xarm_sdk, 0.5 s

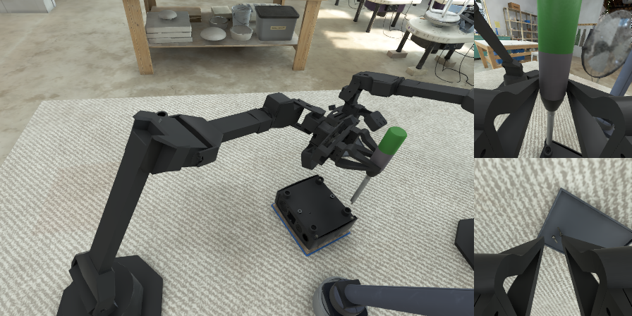R 466 -171 55, -7 5 -100, 49 -87 -8, 22. L 186 -78 251, -76 -64 -9, -65 76 1, 32. Camera -121 261 625, 67 -13 -73, -14 -99 5
right.set_servo_cartesian([466.0, -171.4, 55.4, -175.4, 1.8, 29.5])
right.set_gripper_position(286)
left.set_servo_cartesian([186.1, -77.8, 250.6, 175.5, -84.6, -135.2])
left.set_gripper_position(407)

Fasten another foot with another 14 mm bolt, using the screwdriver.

right.set_servo_cartesian([452.6, -162.1, 88.6, -165.0, 23.9, 16.3])
right.set_gripper_position(284)
left.set_servo_cartesian([242.6, -83.5, 277.7, 175.8, -84.5, -122.5])
left.set_gripper_position(348)
